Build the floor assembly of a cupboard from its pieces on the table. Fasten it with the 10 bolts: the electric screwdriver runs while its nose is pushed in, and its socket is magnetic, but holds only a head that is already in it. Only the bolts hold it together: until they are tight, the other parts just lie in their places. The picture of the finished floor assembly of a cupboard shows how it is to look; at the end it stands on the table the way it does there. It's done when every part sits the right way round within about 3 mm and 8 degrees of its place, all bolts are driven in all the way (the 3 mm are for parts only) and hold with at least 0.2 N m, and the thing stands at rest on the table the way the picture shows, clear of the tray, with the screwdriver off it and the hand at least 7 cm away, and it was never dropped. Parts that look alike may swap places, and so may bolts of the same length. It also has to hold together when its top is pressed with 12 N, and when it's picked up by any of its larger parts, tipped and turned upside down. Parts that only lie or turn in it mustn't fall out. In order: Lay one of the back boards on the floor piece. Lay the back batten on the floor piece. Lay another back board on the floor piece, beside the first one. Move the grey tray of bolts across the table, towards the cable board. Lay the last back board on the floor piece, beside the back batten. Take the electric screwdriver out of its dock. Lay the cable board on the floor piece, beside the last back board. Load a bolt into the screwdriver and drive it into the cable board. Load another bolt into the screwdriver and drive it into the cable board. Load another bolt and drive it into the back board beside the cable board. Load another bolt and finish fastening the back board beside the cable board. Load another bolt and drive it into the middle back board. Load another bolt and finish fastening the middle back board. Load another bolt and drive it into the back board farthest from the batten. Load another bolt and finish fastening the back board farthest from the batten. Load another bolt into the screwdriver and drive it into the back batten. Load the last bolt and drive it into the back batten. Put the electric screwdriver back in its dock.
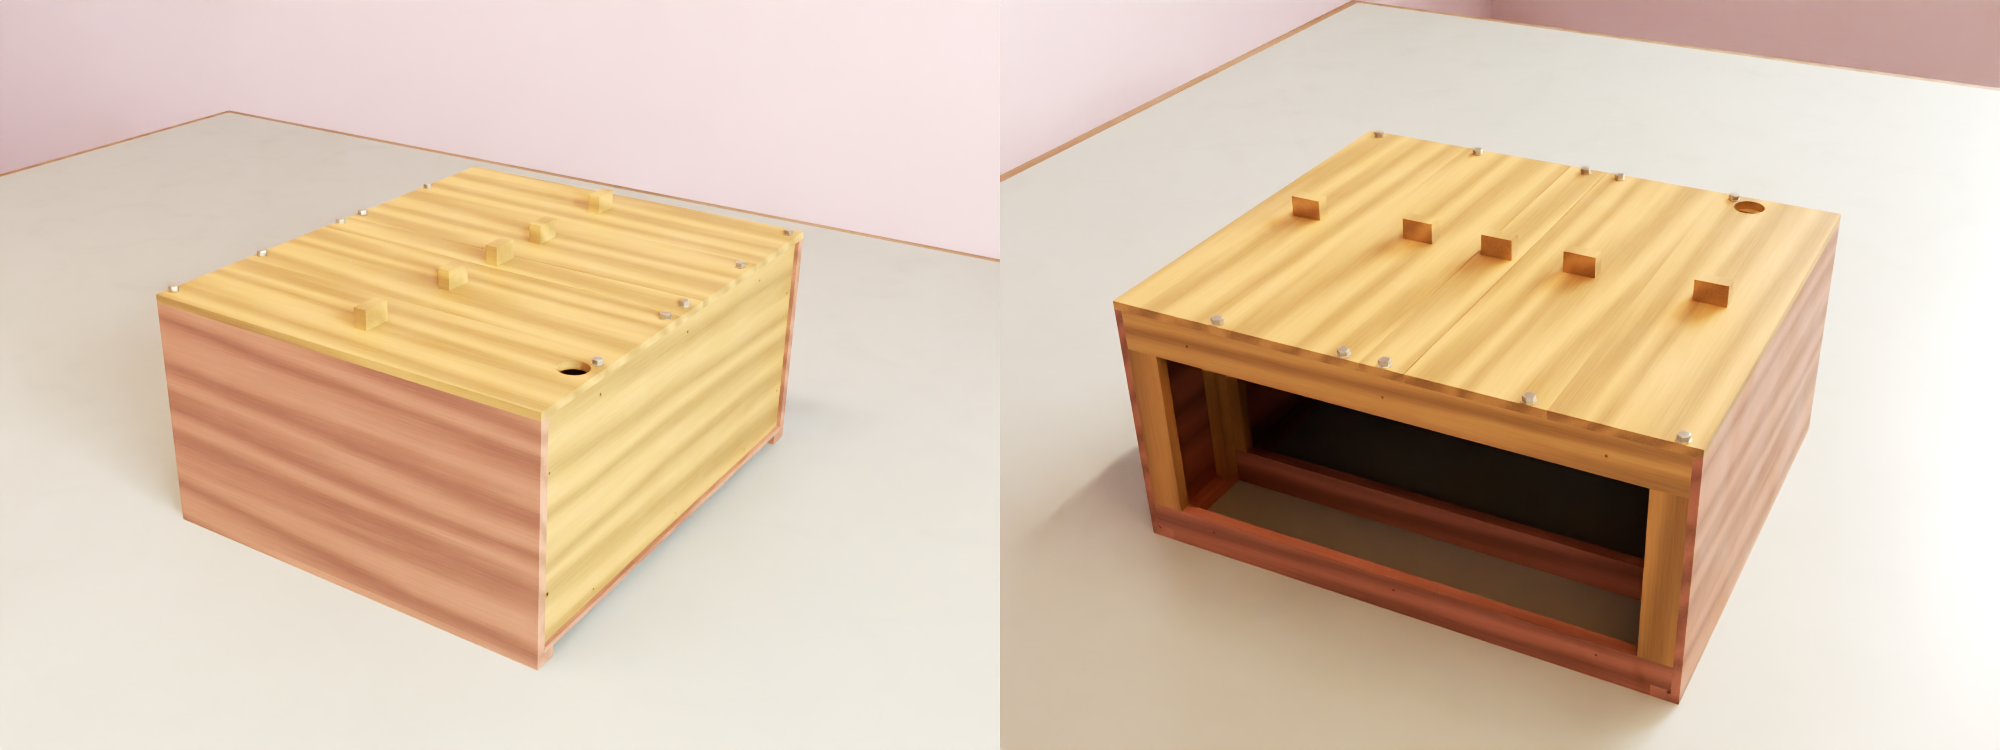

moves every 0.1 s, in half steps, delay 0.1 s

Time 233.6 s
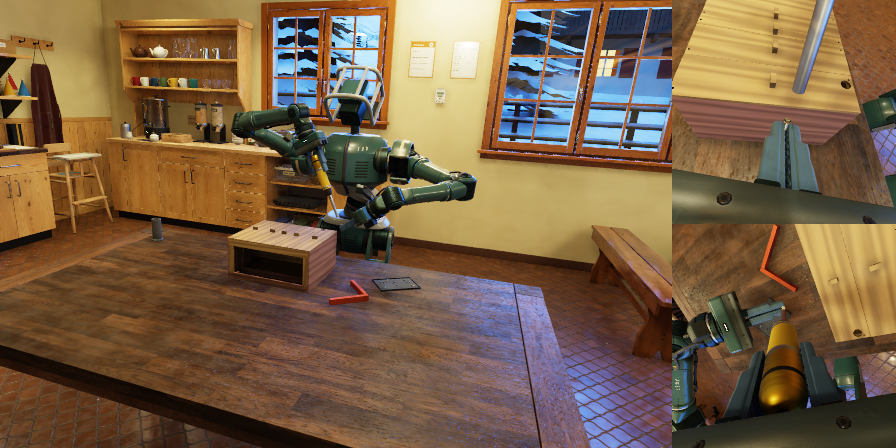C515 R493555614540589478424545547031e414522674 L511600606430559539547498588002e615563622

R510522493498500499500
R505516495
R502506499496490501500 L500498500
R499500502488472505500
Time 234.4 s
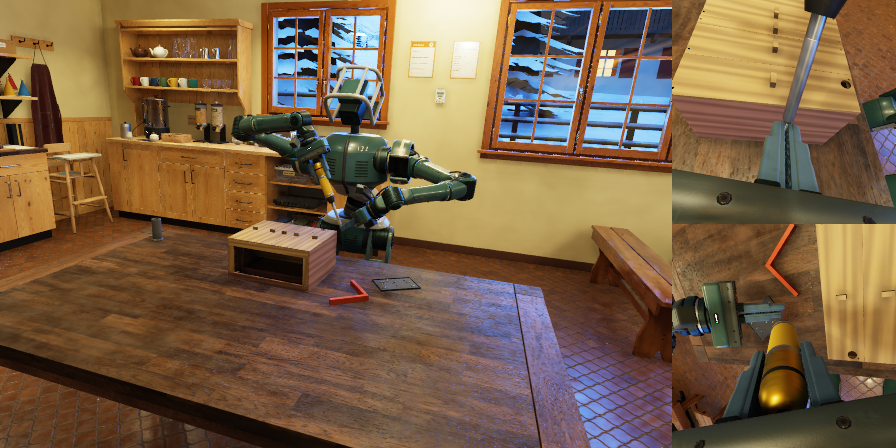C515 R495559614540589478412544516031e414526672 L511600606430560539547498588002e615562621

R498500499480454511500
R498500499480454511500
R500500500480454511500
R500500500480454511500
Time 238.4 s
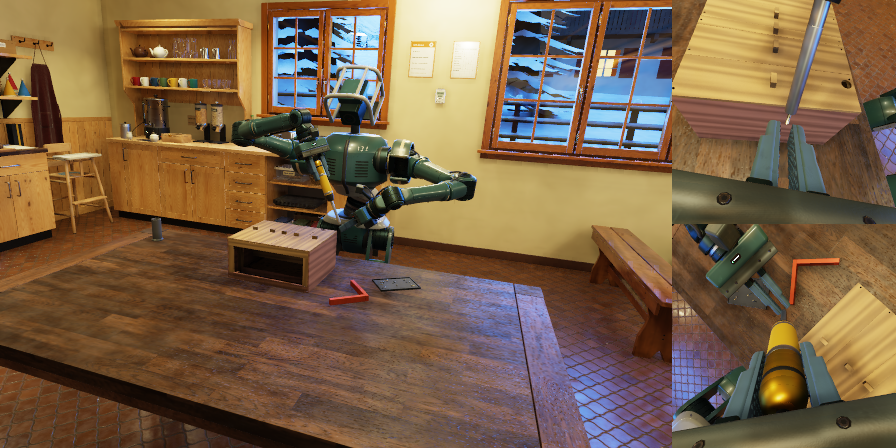C515 R494557616540589479422521441031e413529671 L511600606430560539548498588010e615562622

R485496450508500517500 L514502496496504501500
R484502427512500524500 L524518495482514499500
R481506415515500529500 L536534498466524496500
R479508413515500529500 L546542501454534493500
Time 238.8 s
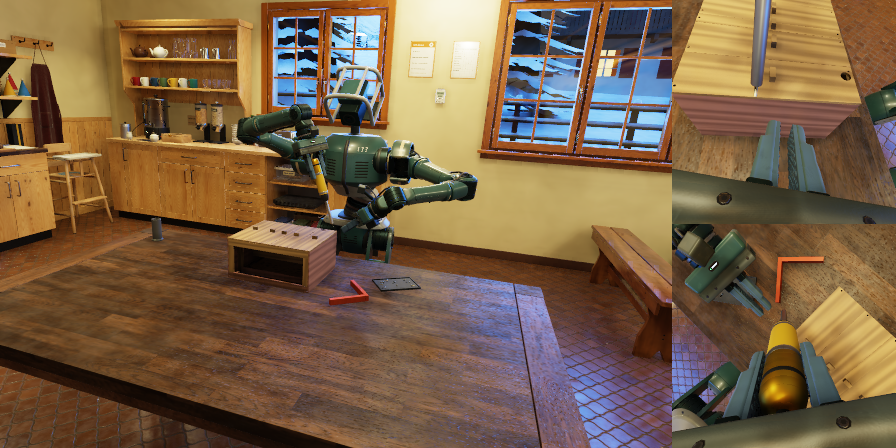C515 R491557604528595486420515442031e427525662 L515602605433564538553506584010e617563623

R482506418513500529500 L551546502450542492500
R485506429512500524500 L552544500452544493500
R487508442509500519500 L548540501459542492500
R487510451507500519500 L548538501461540491500
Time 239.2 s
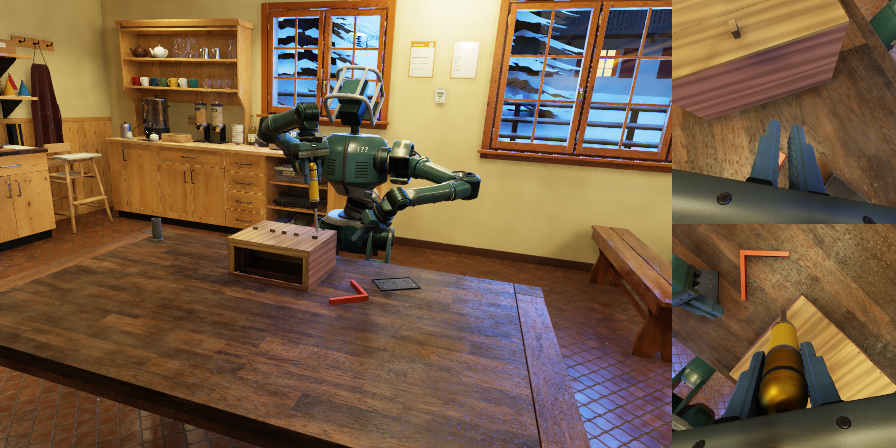C515 R487559588509600497418505443031e450524653 L526612606447579531576528558010e621562625

R489514466504500514500 L552544500460548488500e514490508
R495518482502500507500e538512490 L562550501455558483500
R494514492 L565552500456566481500
L565554500458568480500
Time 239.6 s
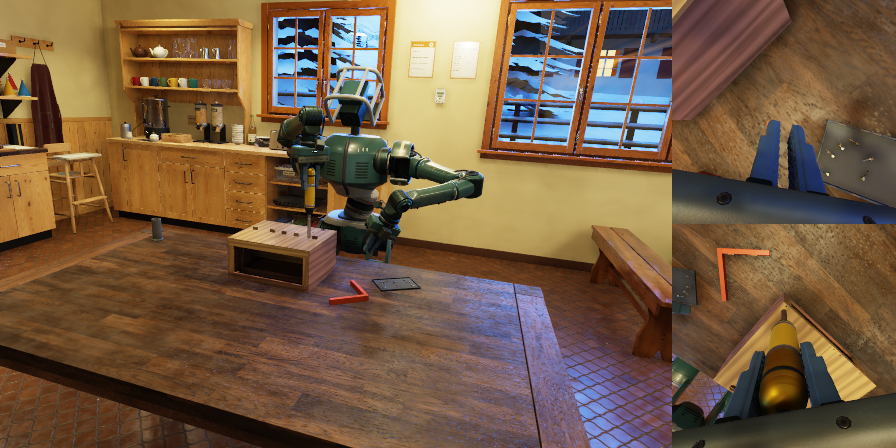C515 R486562581501600500418501443031e461527650 L538622606465592521593532515010e624560627

R500502500 L566558500463570477500
L567554498468570474500
L563552499474568474500
L558548502479562473500
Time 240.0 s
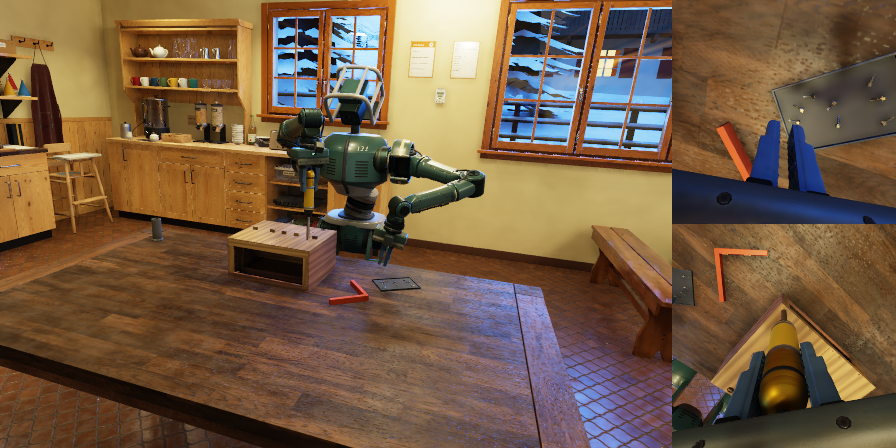C515 R486563581501600500418501443031e460527650 L553634605489599507591513460010e625561629

L539544501487540482500
L516536501495518490500
L504522501499506498500
hold
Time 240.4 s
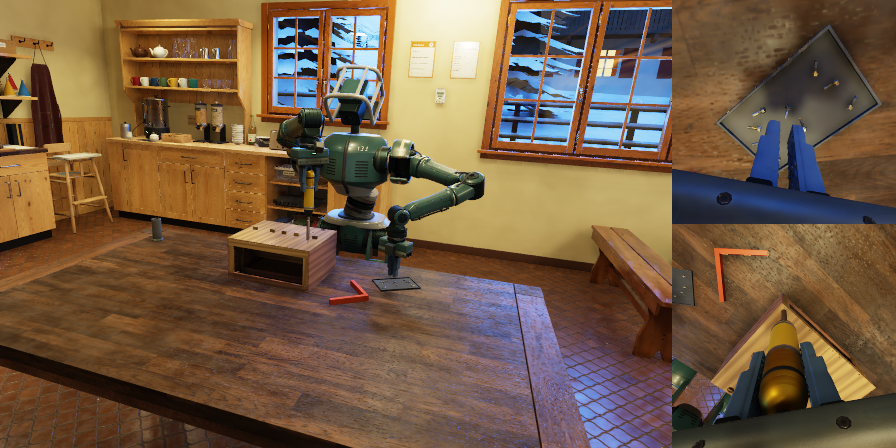C515 R486563581501600500418501443031e460527650 L560643605502600500578499438010e625563629

hold
hold
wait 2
L500500500
hold
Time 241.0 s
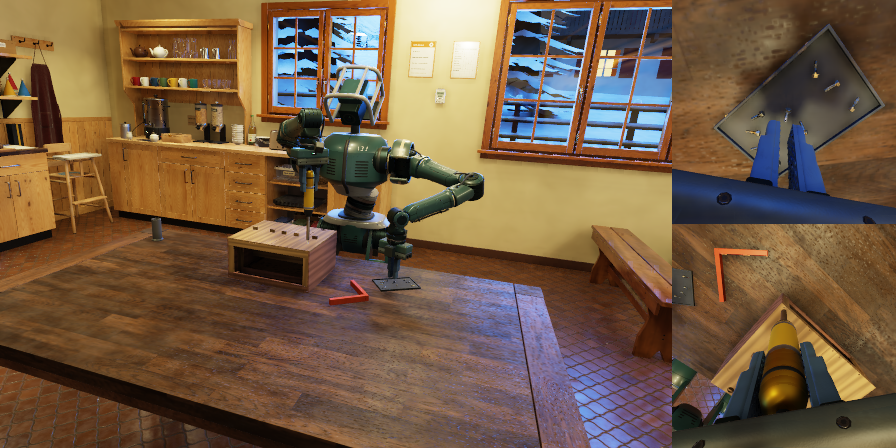C515 R486563581501600500418501443031e460527650 L560643605501600500578499437010e625563629

hold
L500500500
hold
hold
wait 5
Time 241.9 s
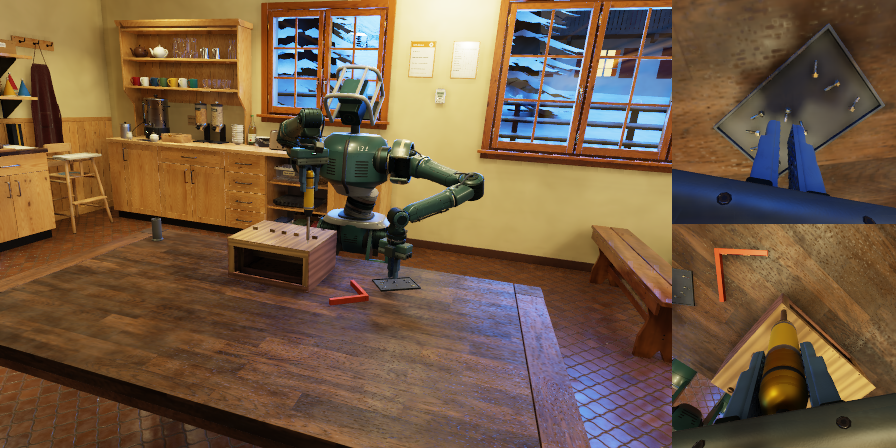C515 R486563581501600500418501443031e460527650 L560643605501600500578499437010e625563629

hold
hold
hold
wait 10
R500508500 L500510500500498500500
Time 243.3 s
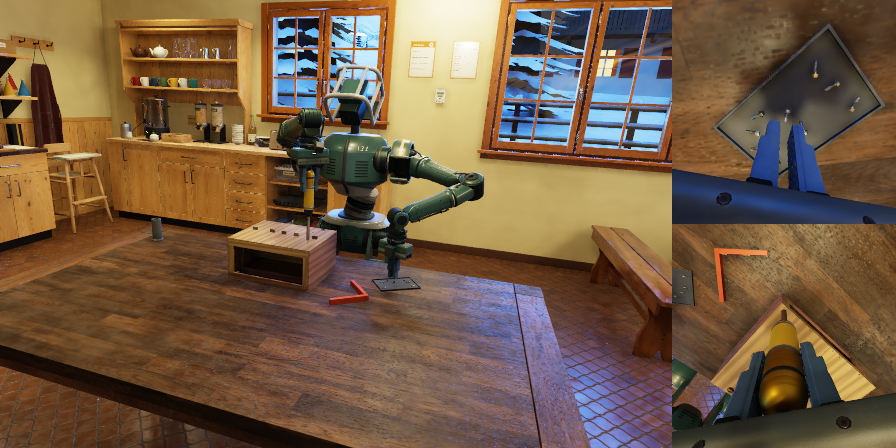C515 R486563581501600500418501443031e460527650 L560643605501600500578499437010e625563629

R498520499 L498520501500496500500
R498526499 L498524501
R500520500 L500520500
R500514500 L500516500
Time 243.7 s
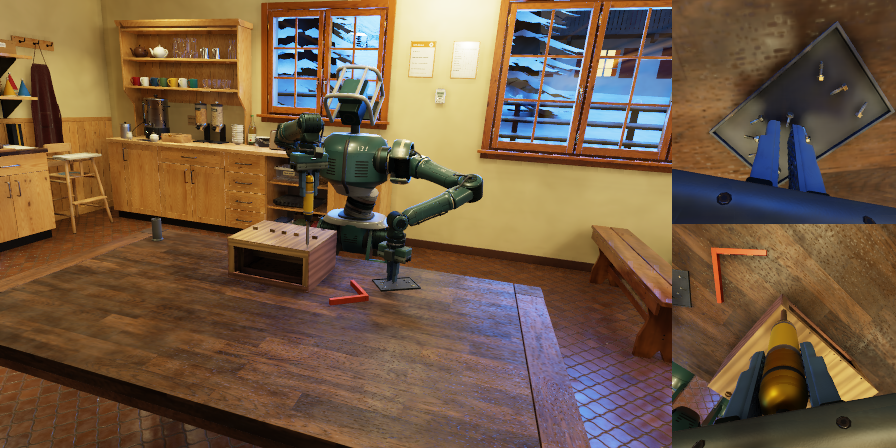C515 R485568581501600500418501443031e458529649 L559648605501600500579499439010e624565628

R499508502 L500514500
R499504502 L500510500
hold
hold
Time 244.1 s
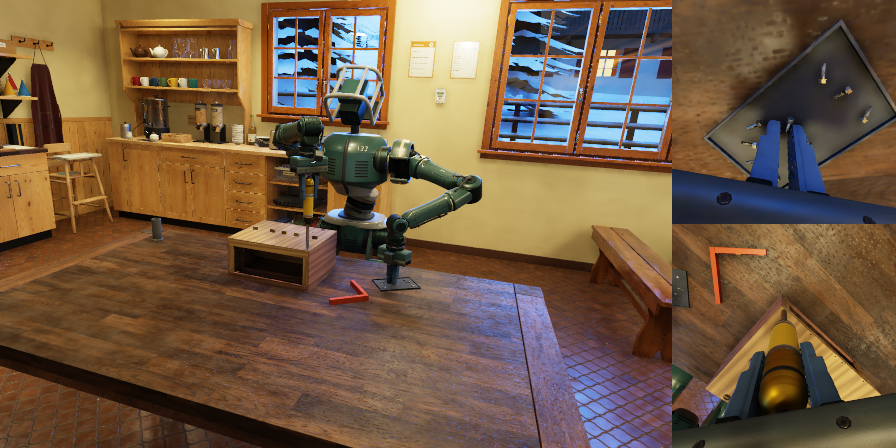C515 R485569581501600500418501443031e457530649 L559649605501600500579499439010e623566628

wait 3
L500502500500500500490
R500500500
L498502501
R498504499
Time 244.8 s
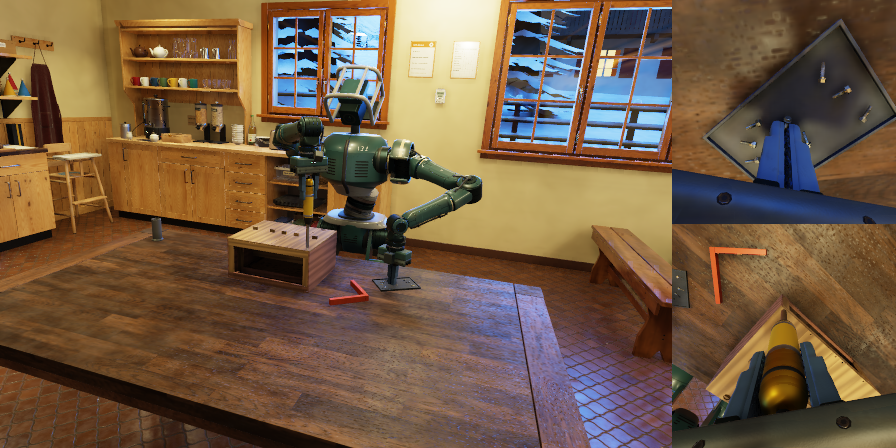C515 R485569581501600500418501443031e457530649 L559649605502600500579499439002e623566628

R498504501
R498502501
R498500501
R498500499
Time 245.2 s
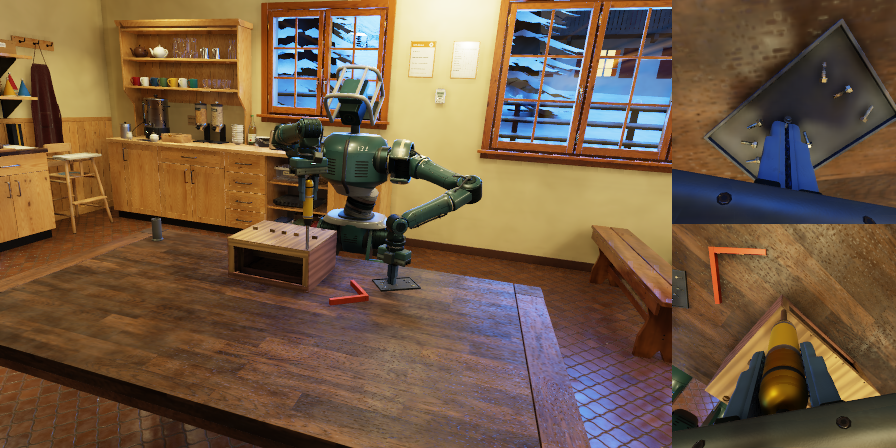C515 R485570581502600500418501443031e455530649 L559649605502600500579499439002e623566628

R501498498501500502500
R502498499
R504498501 L499500502
L499496502
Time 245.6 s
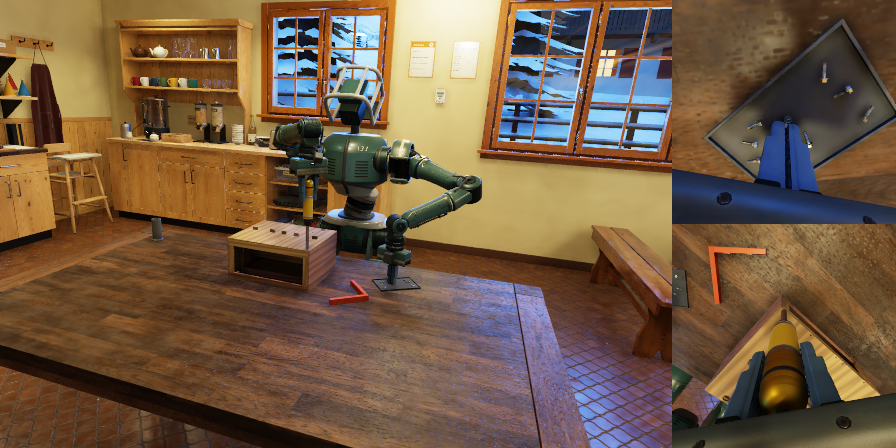C515 R485570581501600500418501443031e457530649 L559649605501600500579499439002e623566628

L500492500
R499498502 L500488500
L500486500
R497498503 L500486500
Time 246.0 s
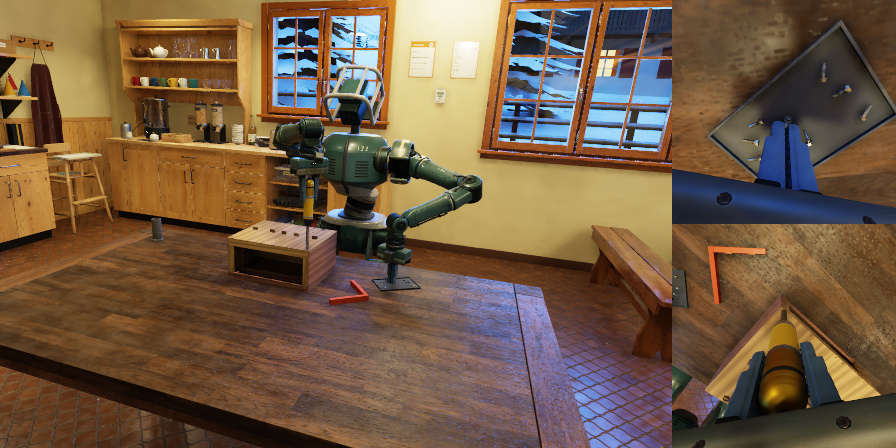C515 R486570581501600500418501443031e457530649 L559648606501600500579499439002e624565628

L500488500
R498500501 L500488500
L500488500
L500488500
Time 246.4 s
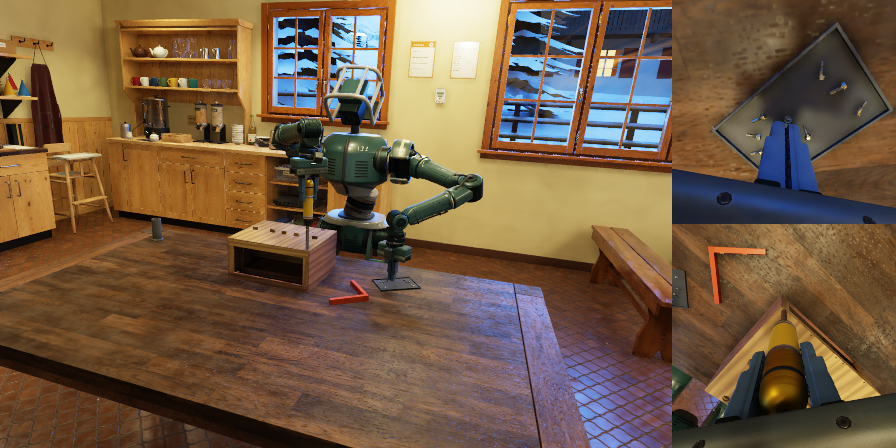C515 R485570581501600500418501443031e456530649 L559645605501600500579499439002e624564628

R498502499 L500490500
R498506499
R500508500
hold
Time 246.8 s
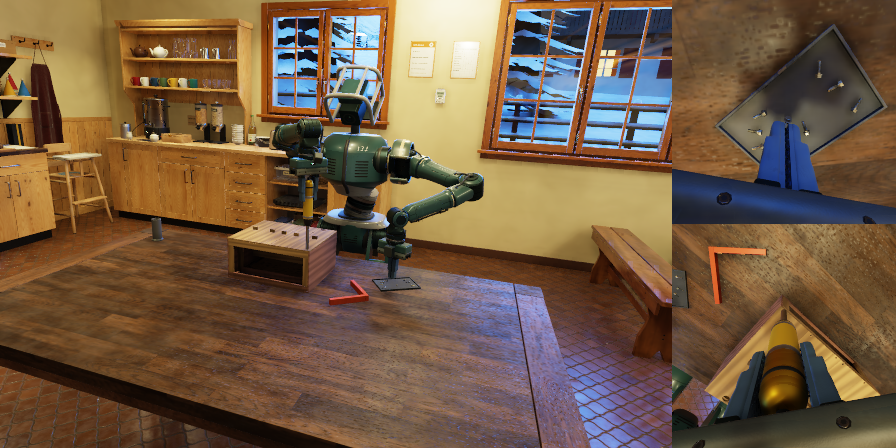C515 R485571581501600500418501443031e456530649 L559643606501600500579499439002e624564629

R498508499
R498508499
R498510499
hold
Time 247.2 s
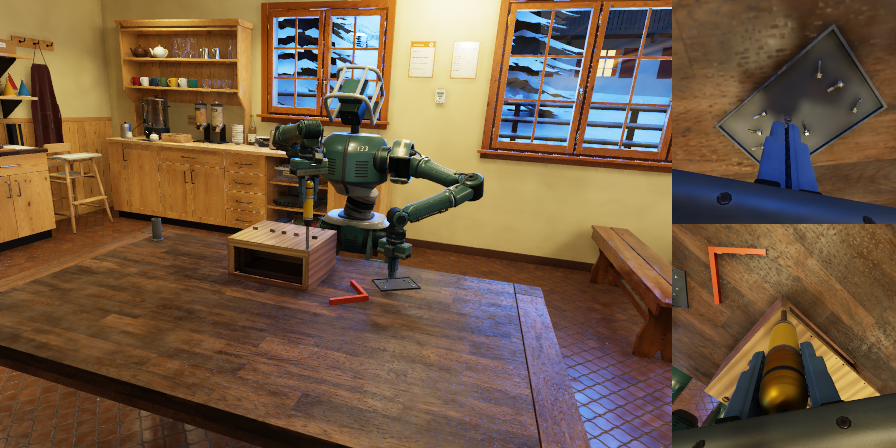C515 R485571581501600500418501443031e456531649 L559643606501600500579499439002e624564629

hold
hold
R498510499
hold
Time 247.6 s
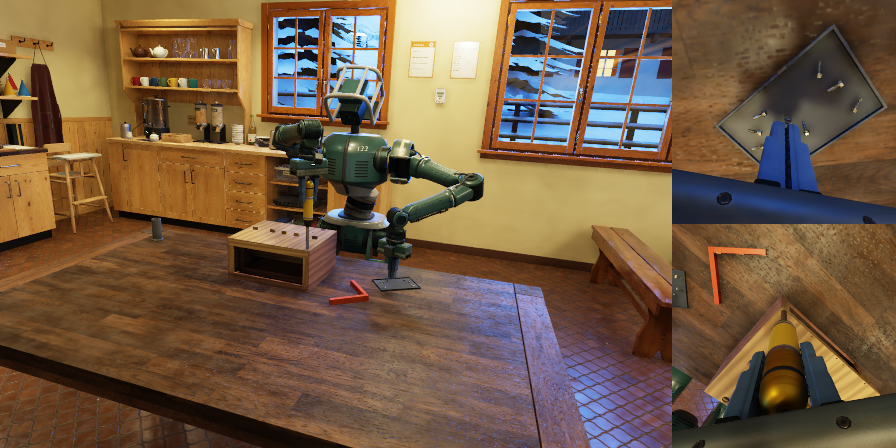C515 R485571581501600500418501443031e456531649 L559643606501600500579499439002e624564629

hold
hold
hold
R499510502
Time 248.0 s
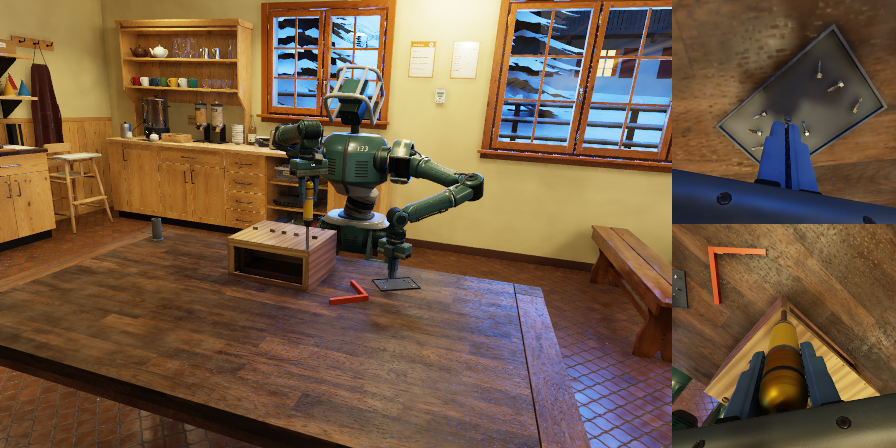C515 R485571581501600500418501443031e456531649 L559643606501600500579499439002e624564629

hold
hold
hold
hold
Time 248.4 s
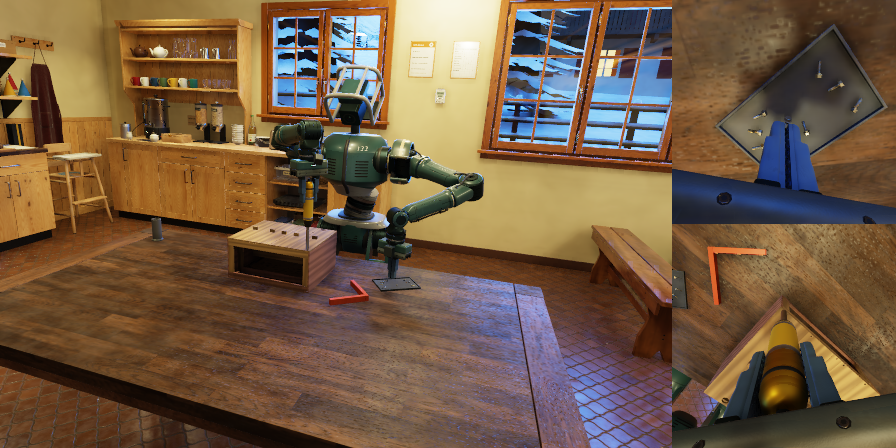C515 R485571581501600499418501443031e455531649 L559643606501600500579499439002e624564629

hold
R500510500
hold
R498510499
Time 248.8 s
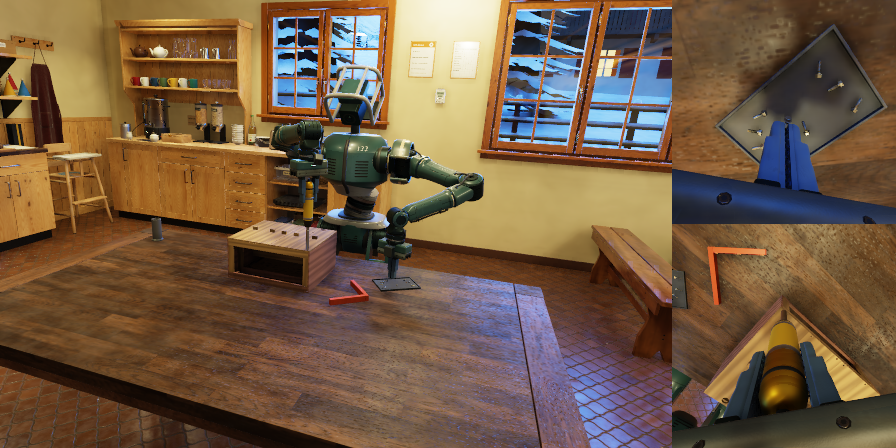C515 R485572581501600500418501443031e456531649 L559643606501600500579499439002e624564629

R498510499
hold
hold
R500510500
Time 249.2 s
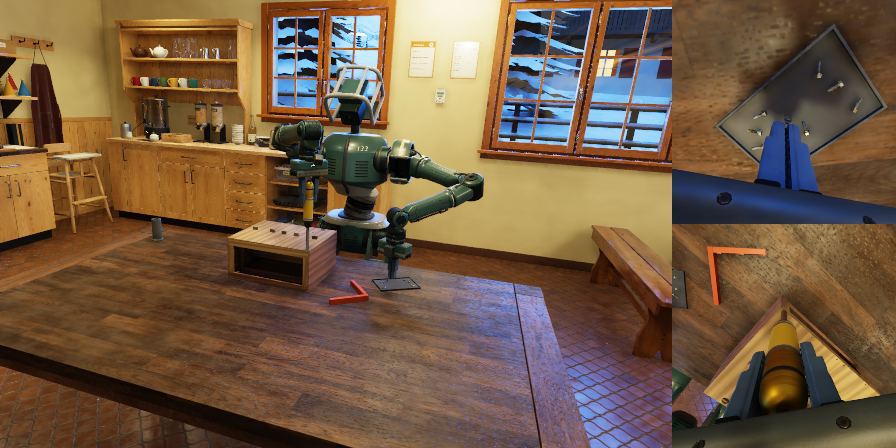C515 R485572581501600500418501443031e456531649 L559643606501600500579499439002e624564629

hold
hold
hold
hold
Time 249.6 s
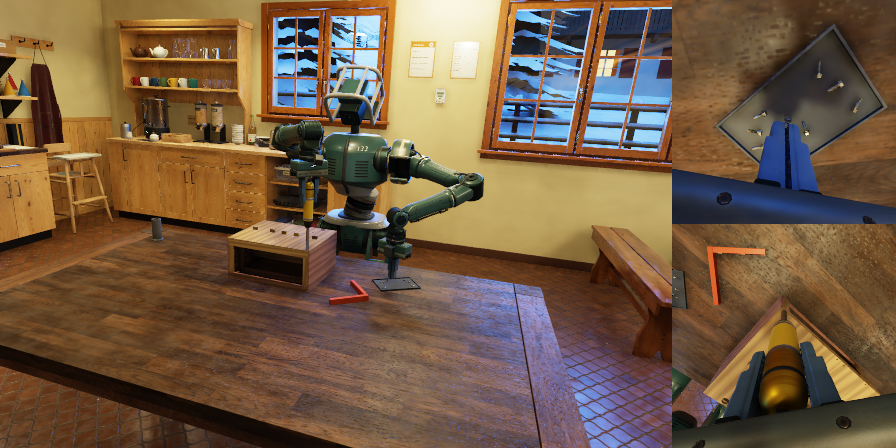C515 R485572581501600500418501443031e456531649 L559643606501600500579499439002e624564629

hold
hold
hold
hold
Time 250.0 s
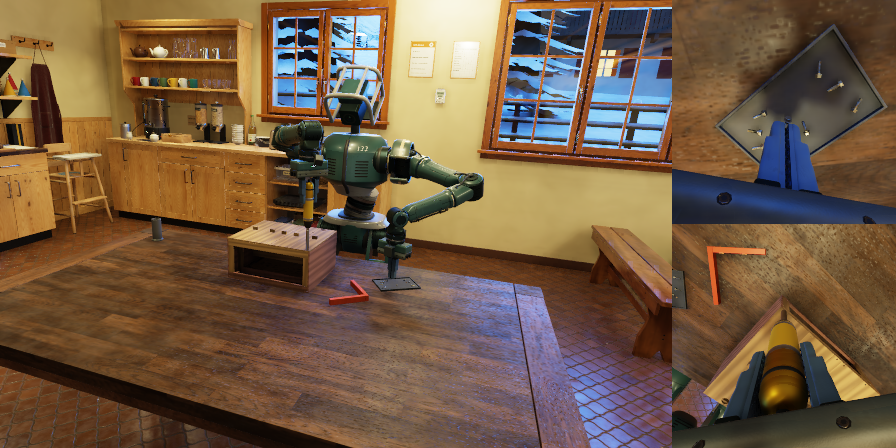C515 R485572581501600500418501443031e456531649 L559643606501600500579499439002e624564629

hold
hold
hold
hold
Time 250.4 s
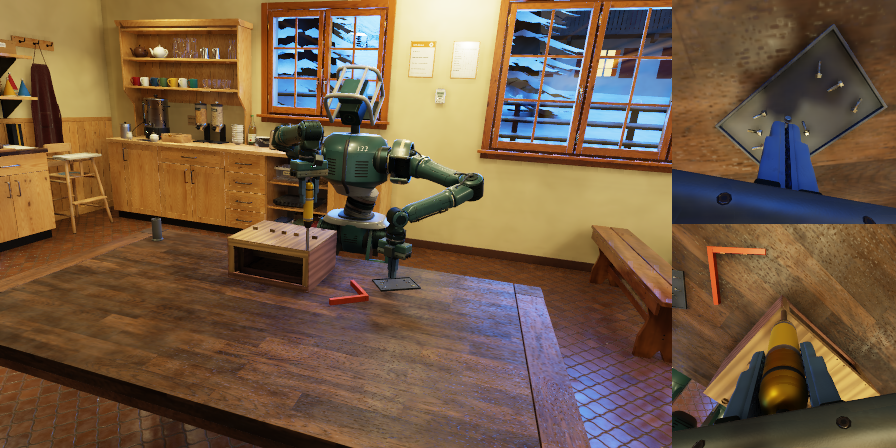C515 R485572581501600500418501443031e456531649 L559643606501600500579499439002e624564629

hold
hold
hold
R498502499
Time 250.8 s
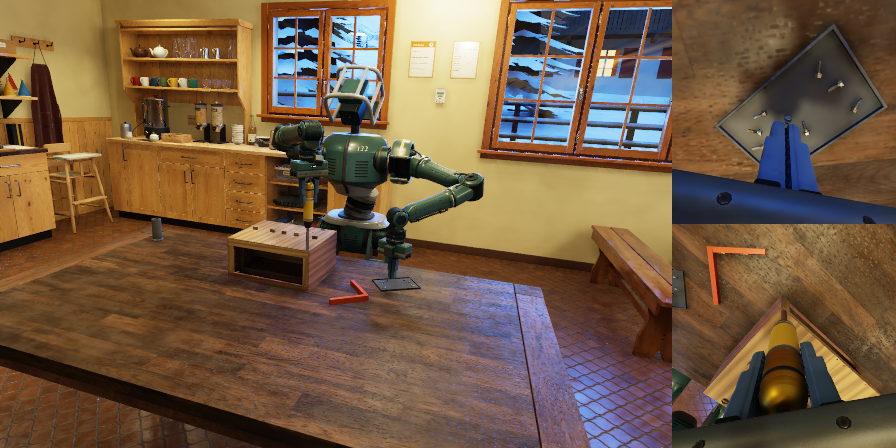C515 R486572581501600500418500442031e456531649 L559643606501600500579499439002e624564629

R498498499
R498498499
R499498502
hold
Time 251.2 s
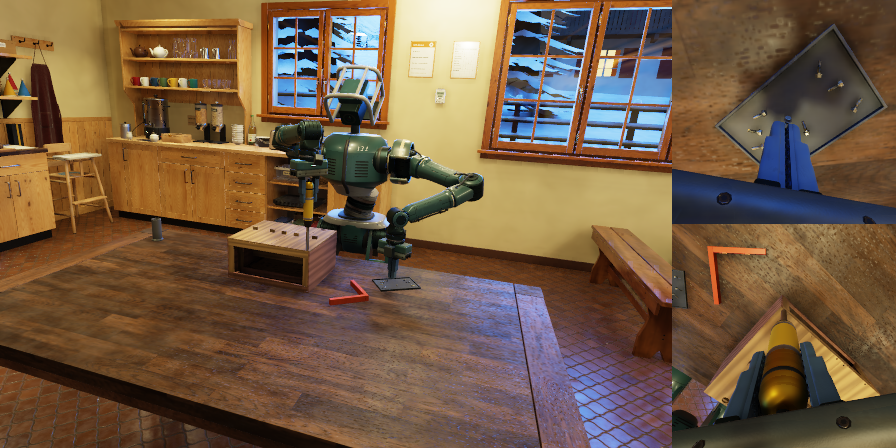C515 R485572581501600500418501443031e456531649 L559643605501600500579499439002e624564629

hold
hold
hold
hold
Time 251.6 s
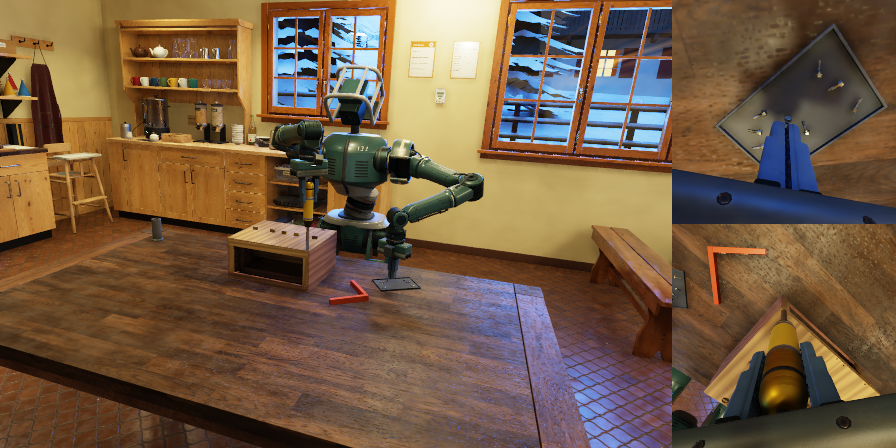C515 R485572581501600500418501443031e456531649 L559643605501600500579499439002e624564629

hold
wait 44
R491498504497500497500 L492492500501490502500
R481498509495500490500 L482482499506478508500
R469500514489500480500 L467466499512462516500
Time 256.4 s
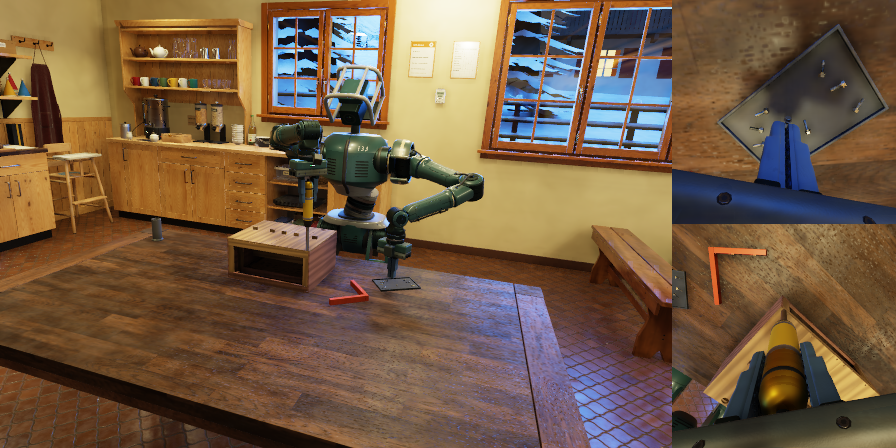C515 R484572582505600498418503443031e450531650 L557642605499600502584502445002e624563628

R459504519485500473500 L452452499519446522500
R454510522482500468500 L440442499526436526500
R454512524482502468500 L432440497530432525500
R460514522484502470500 L430440497535432523500
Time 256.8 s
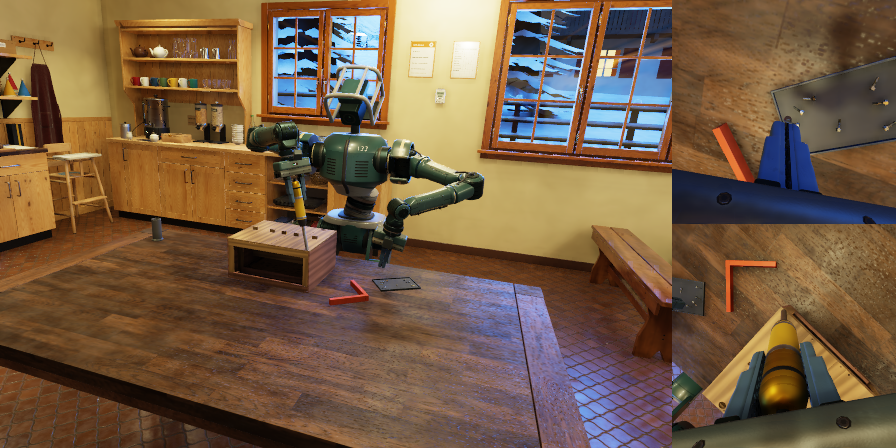C515 R474573587528595486420515442031e425535660 L545630606478597514596524489002e624563628

R466514517486500477500 L432440497541432522500e489494488
R476508512490500485500e455520535 L434440500546434521500
R486500506494500492500 L435440502549436518500
R493490502499500498500 L434440504552440515500
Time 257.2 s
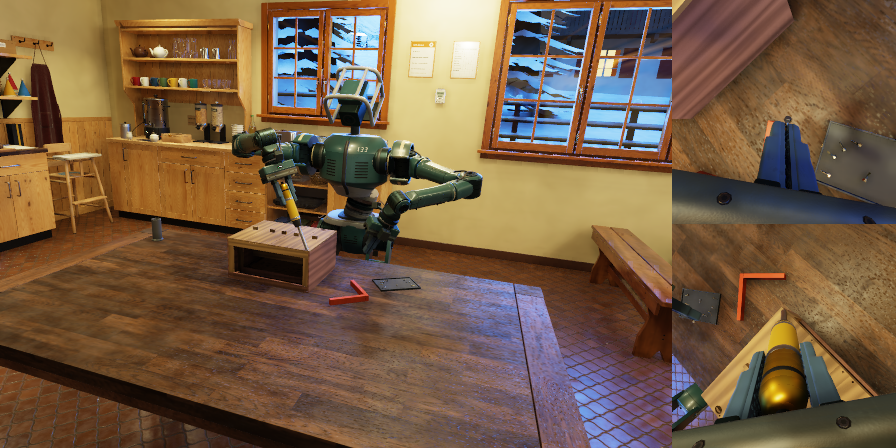C515 R469575590540589479422521441031e414540667 L530617606454584527584532544002e621562625

R498480501 L434442506555442512500
R499466502 L434442506557448510500
R505454505498500499500 L438446505555454510500
R518450524 L453456505544466506500
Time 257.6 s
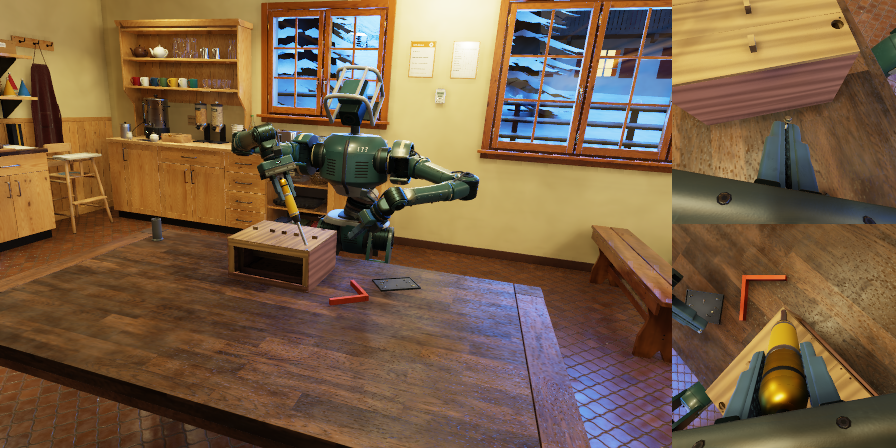C515 R469569590540589479422521441031e414538667 L515604606435567537557510581002e616563623

R536450548 L468470503530478504500
R548454564 L483484501516488502500
R555458570 L494494500
R555458570 L498500499502498501500
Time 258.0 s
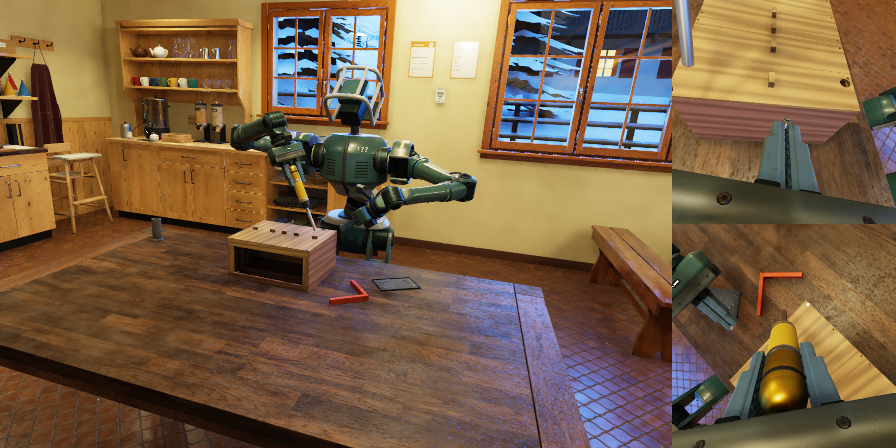C515 R478559602540589478422520441031e412533671 L511600607430560539548499588002e615563622

R555454568 L500500500
R551460562e500468515
R546470557
R533488537
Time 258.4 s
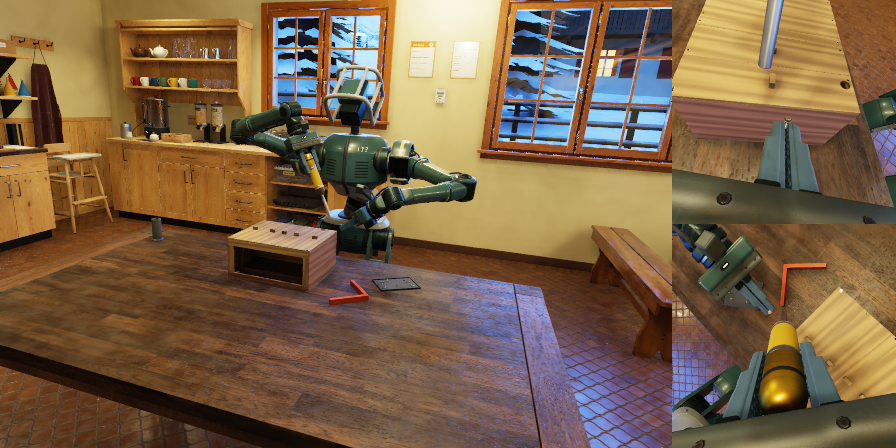C515 R489551616540589478422520441031e412526674 L511600607430559539548498588002e615563622

R523506515
R512512501
hold
hold
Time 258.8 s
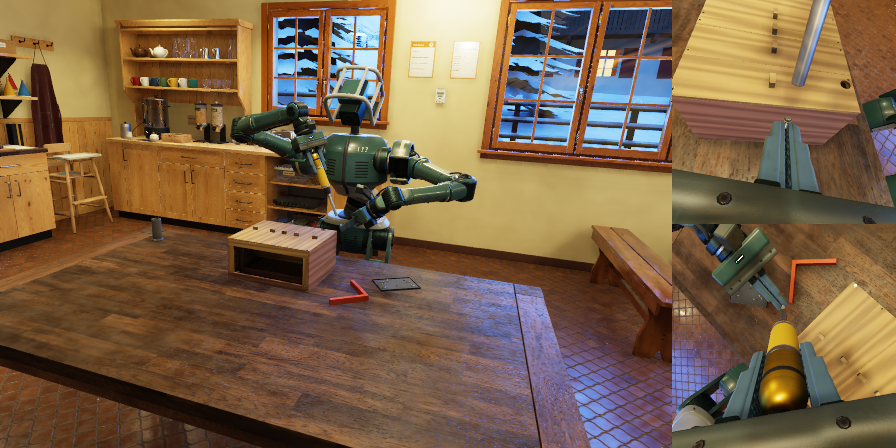C515 R492553618540589478422521441031e412526674 L511600607430559539548498588002e615563622

hold
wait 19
R504504499
R510516495
R514526494
